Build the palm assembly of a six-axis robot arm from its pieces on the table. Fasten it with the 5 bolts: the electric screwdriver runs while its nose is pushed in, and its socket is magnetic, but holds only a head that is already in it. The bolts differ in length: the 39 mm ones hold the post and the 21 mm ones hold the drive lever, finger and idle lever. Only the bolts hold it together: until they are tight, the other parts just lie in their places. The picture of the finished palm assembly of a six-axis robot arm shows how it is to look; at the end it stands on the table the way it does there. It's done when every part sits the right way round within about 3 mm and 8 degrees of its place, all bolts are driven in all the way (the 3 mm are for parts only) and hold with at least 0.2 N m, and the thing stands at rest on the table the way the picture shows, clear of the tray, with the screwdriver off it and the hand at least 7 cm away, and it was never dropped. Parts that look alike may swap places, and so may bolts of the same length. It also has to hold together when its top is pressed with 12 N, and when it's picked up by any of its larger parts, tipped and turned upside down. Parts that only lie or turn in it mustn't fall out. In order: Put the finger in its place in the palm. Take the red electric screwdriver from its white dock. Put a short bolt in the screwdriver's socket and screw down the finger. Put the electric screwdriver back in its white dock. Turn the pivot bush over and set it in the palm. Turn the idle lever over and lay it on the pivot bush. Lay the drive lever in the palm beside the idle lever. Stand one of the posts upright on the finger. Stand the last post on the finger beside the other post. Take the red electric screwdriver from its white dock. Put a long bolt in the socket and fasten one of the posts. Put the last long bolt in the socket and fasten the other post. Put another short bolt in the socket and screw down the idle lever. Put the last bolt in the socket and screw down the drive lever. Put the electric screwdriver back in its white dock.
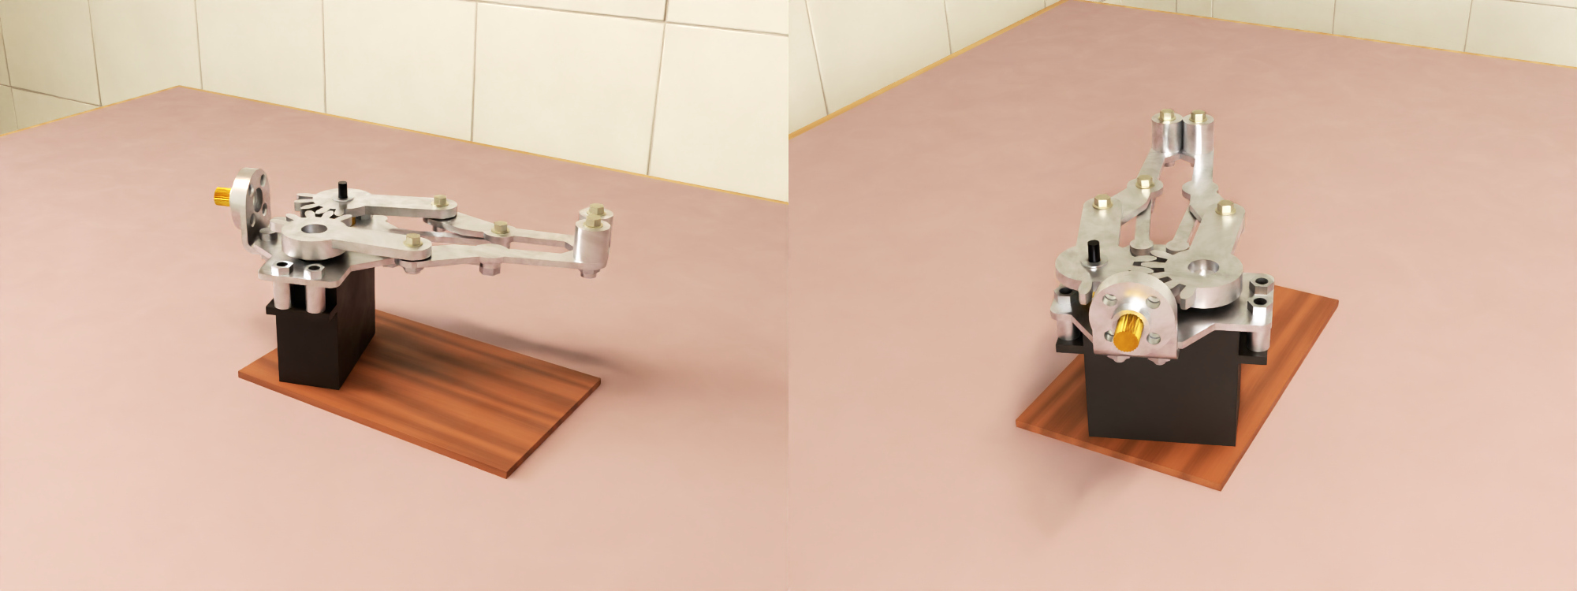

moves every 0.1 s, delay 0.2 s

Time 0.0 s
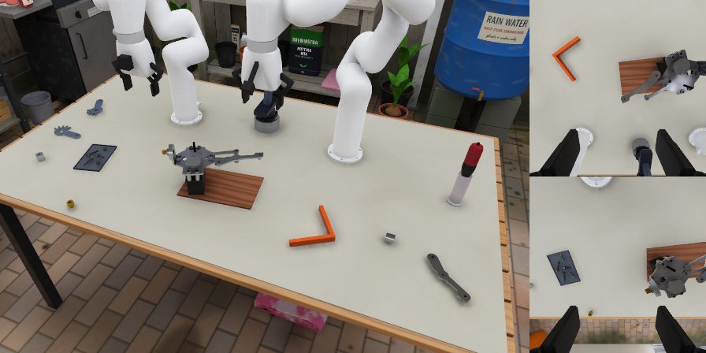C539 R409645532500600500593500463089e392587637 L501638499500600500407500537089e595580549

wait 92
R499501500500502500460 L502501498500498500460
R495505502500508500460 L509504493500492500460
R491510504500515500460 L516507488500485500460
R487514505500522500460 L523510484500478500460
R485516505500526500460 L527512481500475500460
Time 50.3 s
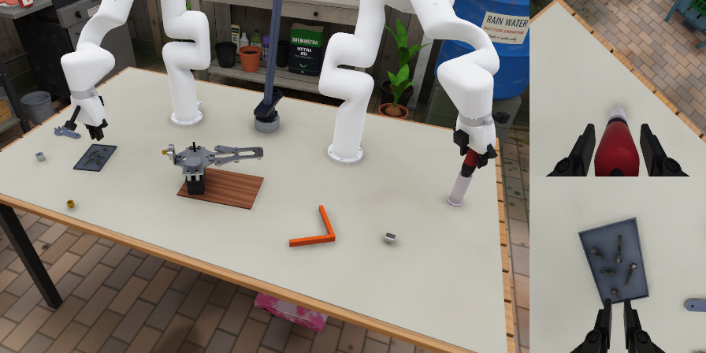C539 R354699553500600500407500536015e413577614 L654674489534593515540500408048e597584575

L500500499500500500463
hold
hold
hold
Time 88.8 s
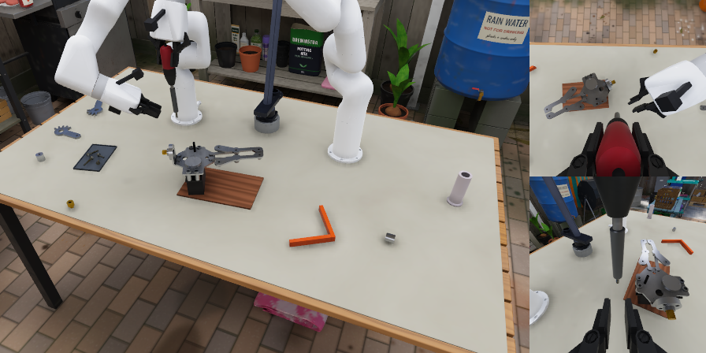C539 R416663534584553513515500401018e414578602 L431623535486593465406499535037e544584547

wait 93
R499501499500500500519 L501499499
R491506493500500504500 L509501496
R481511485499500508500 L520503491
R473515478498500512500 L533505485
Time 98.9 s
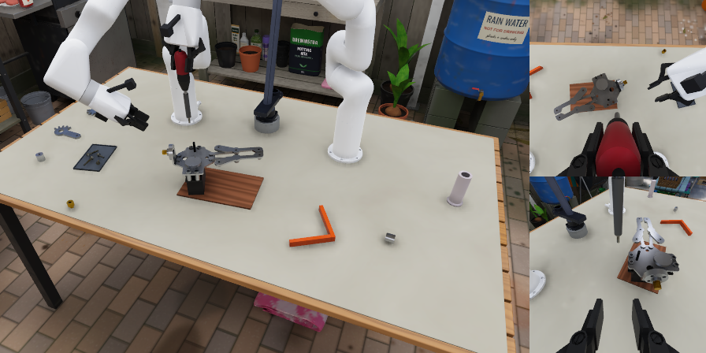C539 R403671523572569511515501401037e414581591 L447626528486592465406499535037e565578554

R463521470497500518500 L546510482
R462521470497501518500 L546510482
R463522468497501518500e504513475 L543511481
R461523466497500519500 L534513485
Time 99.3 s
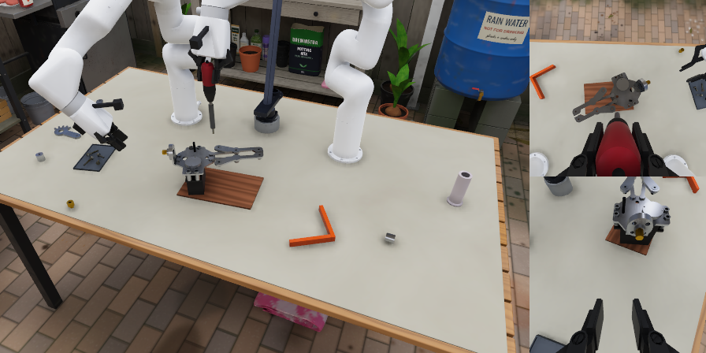C539 R387681510552585509515501401037e414585580 L467630520486592465406499535037e583578564

R461523465497500519500 L521513491
R460521467497501519500 L510509497
R462519471497500518500 L503504500
R462518472496500517500 L501501501
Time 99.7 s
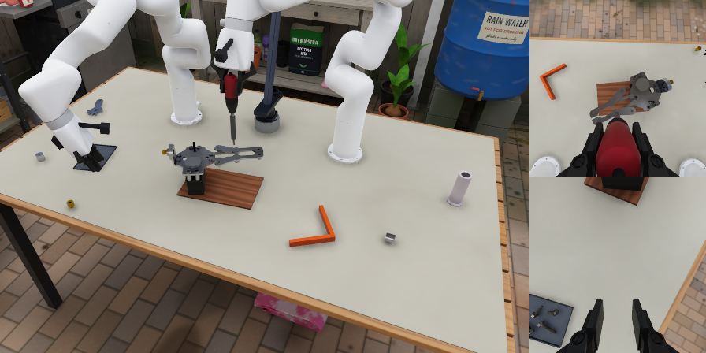C539 R370691495528596505515501401037e415593568 L479637515486593465406499535037e591580568

R466519475497500516500
R476514481498500512500
R487508489498500507500
R493502495
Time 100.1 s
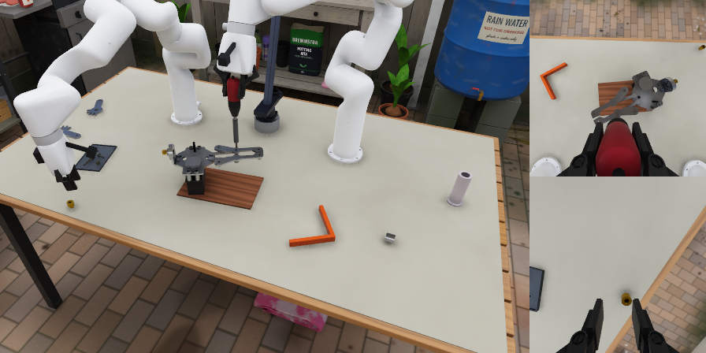C539 R355699484505600502515501401037e415600560 L480638515486593465406499534037e591580568

hold
hold
hold
hold
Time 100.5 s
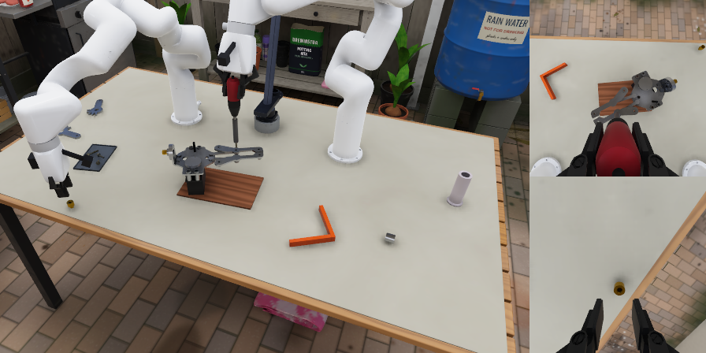C539 R352700482501600500515500401037e415601559 L480637515486593465406499534037e591580568

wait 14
L499501501
L499503501
L500505501
L500503501
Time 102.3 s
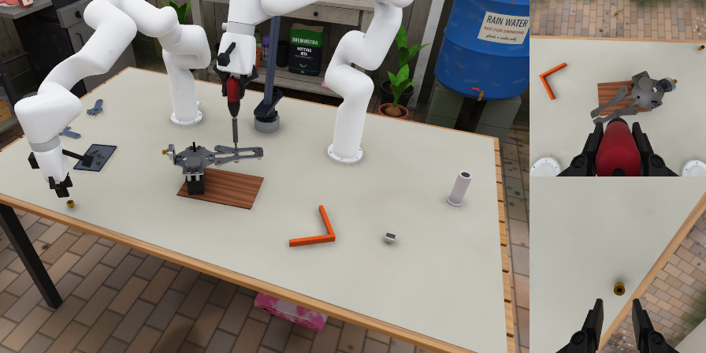C539 R352700482501600500515500401037e415601559 L480638515486593465406499534037e590580568

L500503501
L500502501
L500503501
hold
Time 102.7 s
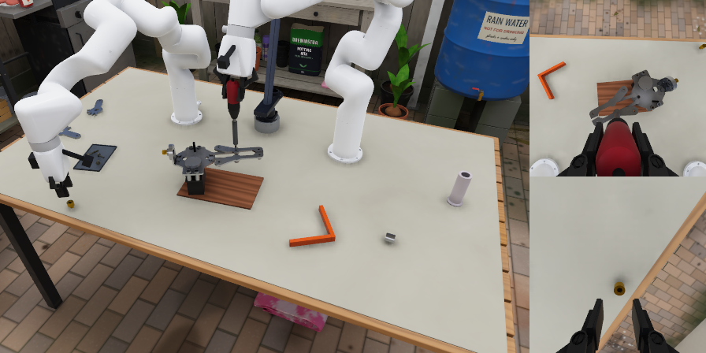C539 R352700482501600500515500401037e415601559 L480640515486593465406499534037e590580568

hold
L500499501
L500500501
L500501501
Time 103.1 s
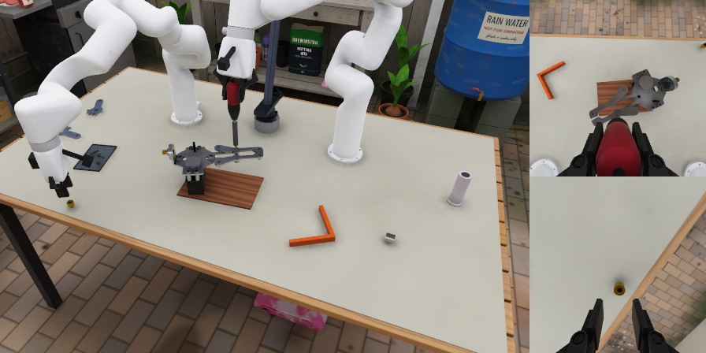C539 R352700482501600500515500401037e415601559 L479641516486593465406499534037e590580568

L500501501
L500501501
L500501501
L500501501
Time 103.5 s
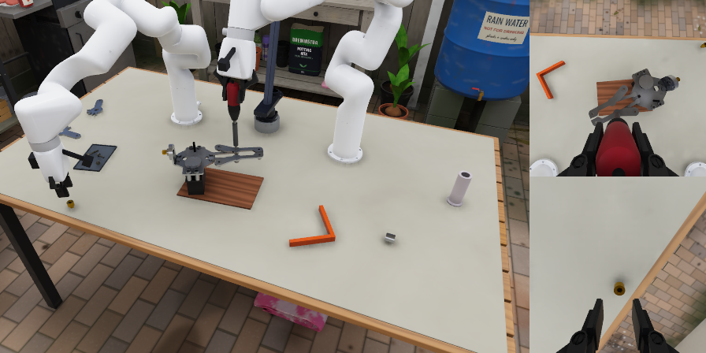C539 R352700482501600500515500401037e415601559 L479642516486593465406499534037e591580568

L500502501
L500503501
L501503500
L501502500
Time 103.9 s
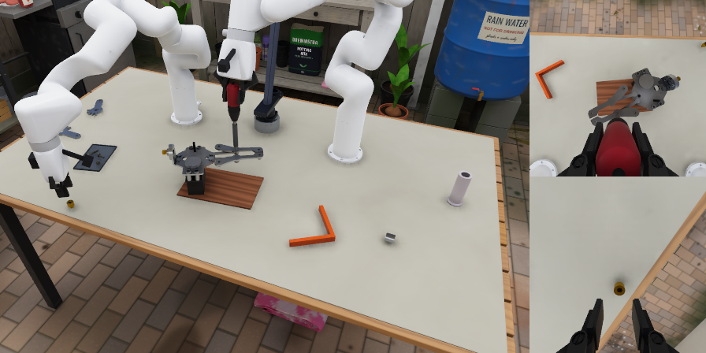C539 R352700482501600500515500401037e415601559 L479643516486593465406499534037e590580568

L501502500
L500499500
hold
hold
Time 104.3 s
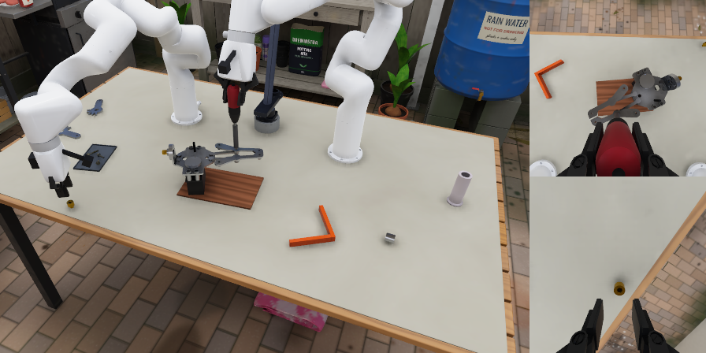C539 R352700482501600500515500401037e415601559 L480644516486593465406499534037e591580568

hold
hold
hold
hold
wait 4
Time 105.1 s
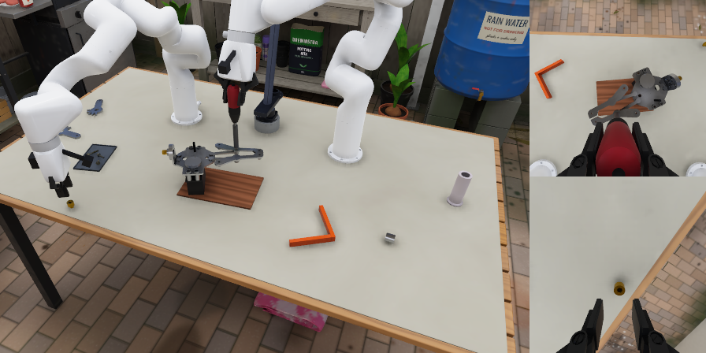C539 R352700482501600500515500401037e415601559 L480644516486593465406499534037e591580568

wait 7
L501499500
L501500500
L501501500
L500502500
